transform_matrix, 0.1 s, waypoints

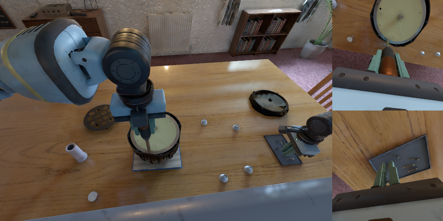R 355 -563 36, -1 0 -100, 97 -24 -1, 8. L 371 22 299, 1 0 -100, 0 -100 0, 30. Base. Camera 152 -9 623, 65 -8 -75, -12 -99 0
right matrix: 0.244 0.970 -0.008 0.355 0.970 -0.244 -0.005 -0.563 -0.007 -0.007 -1.000 0.036; gripper: 0.008
left matrix: 1.000 -0.002 0.014 0.371 -0.001 -1.000 -0.005 0.022 0.014 0.005 -1.000 0.299; gripper: 0.030
base: 0.000 0.000 0.000

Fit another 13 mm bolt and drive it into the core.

right matrix: 0.252 0.968 -0.006 0.353 0.968 -0.252 0.006 -0.563 0.005 -0.007 -1.000 0.016; gripper: 0.009
left matrix: 1.000 -0.002 0.012 0.371 -0.002 -1.000 -0.018 0.022 0.012 0.018 -1.000 0.331; gripper: 0.000
